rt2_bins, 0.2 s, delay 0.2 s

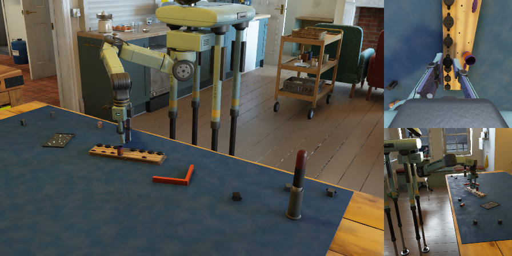R 704 25 70, -1 1 -100, 95 32 0, 21. Base. Camera 1797 1035 707, -79 -49 -37, -53 85 2

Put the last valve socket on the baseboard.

0 128 128 125 128 128 128 227 128 128 128
